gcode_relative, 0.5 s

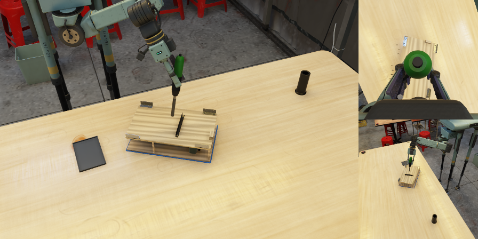R 764 286 1010, 33 32 -89, 91 -37 21, 30. Base. Camera 1669 -11 1713, -69 23 -68, 34 94 -3

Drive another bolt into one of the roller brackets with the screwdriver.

G91 G1 X-116.8 Y32.6 Z-16.1 A-18.6 B-2.1 C22.3 S1.5
